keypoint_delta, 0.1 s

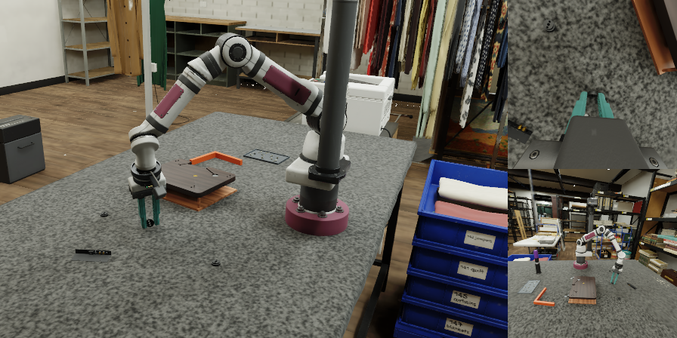R -238 561 1073, -3 97 26, 89 -9 44, 20. Camera 587, 2 36 93, 100 -4 0

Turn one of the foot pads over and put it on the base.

R512506498483493505475499501
